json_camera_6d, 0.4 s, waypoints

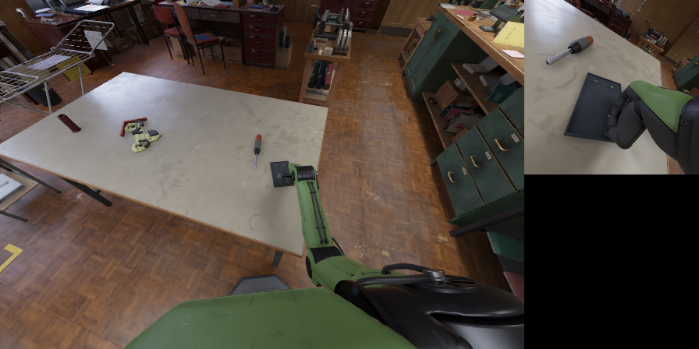R 124 25 838, -14 56 82, 16 -80 58, 0, tips 18 40 104, 19 54 106, 7 44 65, -10 41 58. Base. Head -5 54. Camera 1448, 0 -59 -81
{"arm": {"position": [0.124, 0.025, 0.838], "rotation": [-0.977, -0.212, -0.021, 0.162, -0.800, 0.577], "gripper": 0.000, "thumb": [0.018, 0.040, 0.104], "index": [0.019, 0.054, 0.106], "middle": [0.007, 0.044, 0.065], "ring": [-0.010, 0.041, 0.058]}, "base": [0.000, 0.000, 0.000], "head": [-0.086, 0.941]}

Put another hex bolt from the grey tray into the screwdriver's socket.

{"arm": {"position": [0.124, 0.027, 0.839], "rotation": [-0.977, -0.212, -0.020, 0.161, -0.798, 0.581], "gripper": 0.000, "thumb": [0.018, 0.044, 0.103], "index": [0.020, 0.050, 0.105], "middle": [0.007, 0.045, 0.063], "ring": [-0.010, 0.042, 0.056]}, "base": [0.000, 0.000, 0.000], "head": [-0.087, 0.940]}
